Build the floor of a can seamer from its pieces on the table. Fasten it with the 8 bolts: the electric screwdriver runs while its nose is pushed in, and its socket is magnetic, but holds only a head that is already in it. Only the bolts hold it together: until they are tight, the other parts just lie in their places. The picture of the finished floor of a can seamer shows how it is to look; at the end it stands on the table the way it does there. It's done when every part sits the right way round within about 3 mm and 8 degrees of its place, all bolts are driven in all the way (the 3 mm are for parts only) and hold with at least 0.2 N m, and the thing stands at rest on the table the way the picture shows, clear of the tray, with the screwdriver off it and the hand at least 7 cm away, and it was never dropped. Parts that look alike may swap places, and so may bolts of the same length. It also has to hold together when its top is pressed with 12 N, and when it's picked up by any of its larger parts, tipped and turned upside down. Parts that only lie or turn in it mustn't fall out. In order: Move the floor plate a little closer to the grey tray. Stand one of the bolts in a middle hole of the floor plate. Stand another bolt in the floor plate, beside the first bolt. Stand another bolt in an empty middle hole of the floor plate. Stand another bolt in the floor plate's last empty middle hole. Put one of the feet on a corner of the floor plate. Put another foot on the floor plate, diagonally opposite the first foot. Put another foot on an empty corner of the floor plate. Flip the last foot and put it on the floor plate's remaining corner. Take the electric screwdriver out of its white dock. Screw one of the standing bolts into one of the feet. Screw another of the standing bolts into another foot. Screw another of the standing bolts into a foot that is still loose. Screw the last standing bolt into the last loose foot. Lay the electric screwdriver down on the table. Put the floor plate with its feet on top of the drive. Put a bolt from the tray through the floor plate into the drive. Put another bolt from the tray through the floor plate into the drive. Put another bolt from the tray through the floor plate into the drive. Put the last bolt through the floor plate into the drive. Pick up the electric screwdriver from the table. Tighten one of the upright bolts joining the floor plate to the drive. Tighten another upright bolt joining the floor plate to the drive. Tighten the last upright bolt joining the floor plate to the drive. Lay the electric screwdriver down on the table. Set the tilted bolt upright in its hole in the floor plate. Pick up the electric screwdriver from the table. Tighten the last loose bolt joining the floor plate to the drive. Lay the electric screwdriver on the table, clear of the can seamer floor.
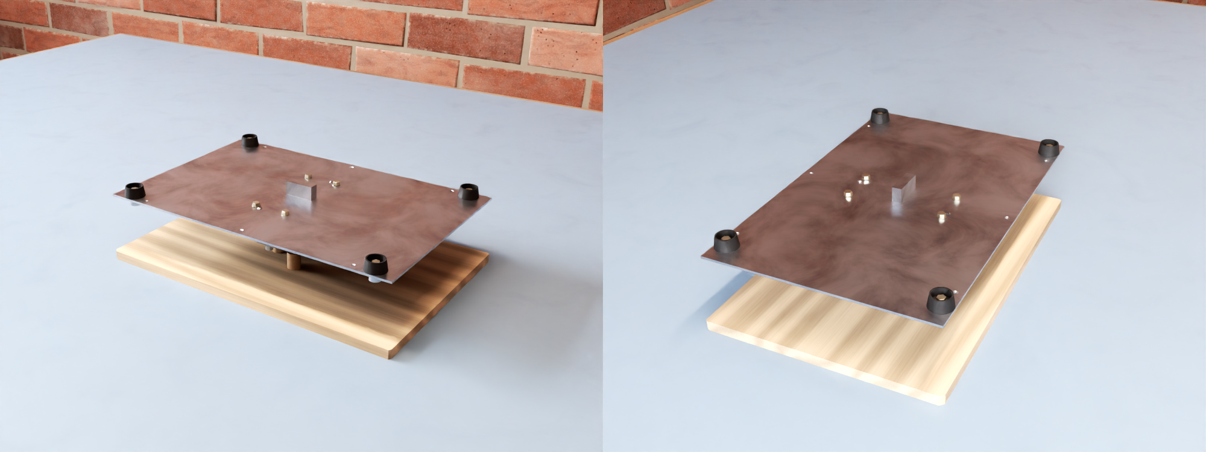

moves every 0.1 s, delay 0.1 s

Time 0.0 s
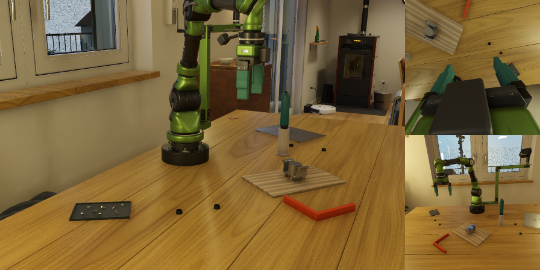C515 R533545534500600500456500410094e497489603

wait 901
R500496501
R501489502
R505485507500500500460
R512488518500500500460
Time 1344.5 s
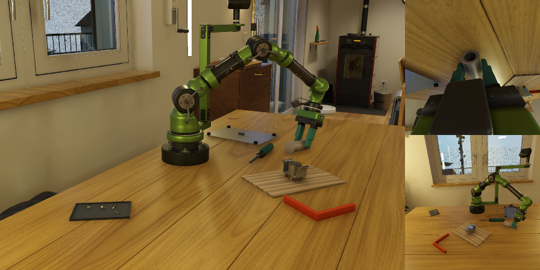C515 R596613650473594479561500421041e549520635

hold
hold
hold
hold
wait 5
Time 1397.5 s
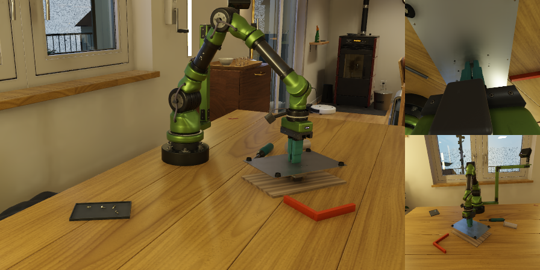C515 R572602568500600500544500410007e519497599

hold
hold
hold
hold
hold
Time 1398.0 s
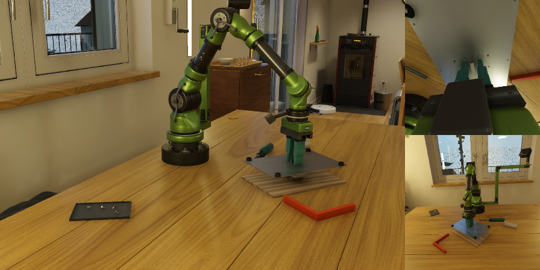C515 R572602568500600500544500410024e519497599

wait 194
R500496500
R499488499
R495481497500501500504
R489476493500502500500
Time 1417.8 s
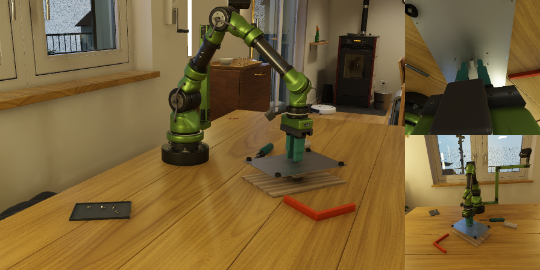C515 R572599568500600500544500410024e518496600

R481473488500504500500
R473472481499508501500
R467473477499511501500
R464473476500513501500
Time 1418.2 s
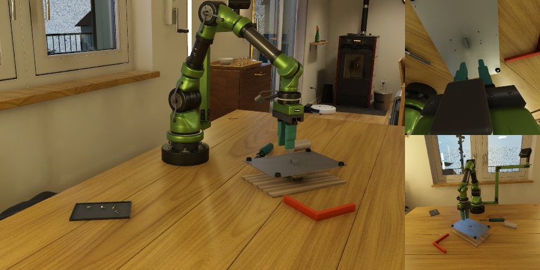C515 R562587561500600499535499406028e510492603

R462475476500513502500
R461477475500513502500
R460480476500514502500
R459483477500514502500
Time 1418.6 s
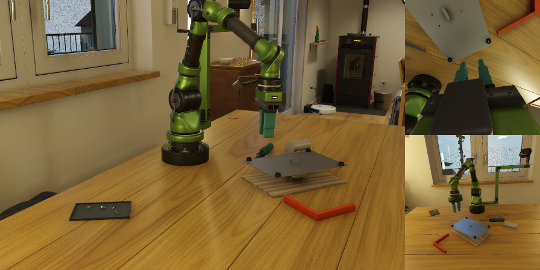C515 R545576550498600499515500401028e501489606

R458485477500513502500
R457487477500513502500
R457491476500514502500
R456496475500514502500
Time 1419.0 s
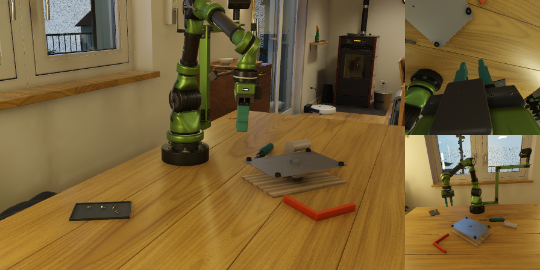C515 R527570540496600500494500400028e497488607

R455501476500513502500
R455505479500513502500
R455509480500513502500
R456513481500513502500
